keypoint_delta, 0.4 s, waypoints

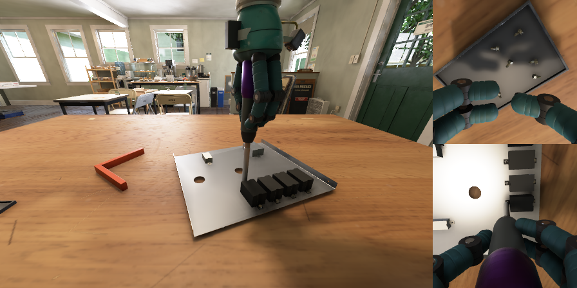R 59 67 269, 2 100 0, 35 0 -94, 19, tips 0 -18 145, 12 18 146, -12 19 147. L -469 175 189, 2 100 1, -81 1 58, 10, tips 0 14 130, 12 -13 130, -12 -13 131. Base. Head 0 24. Camera 232, 0 41 91, 100 0 0

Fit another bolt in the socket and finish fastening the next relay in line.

R500499500505500486495500514t500530484i500477490m500472487 L497501499491500499500500497t500500500i500500500m500500500 B500500500 E500500
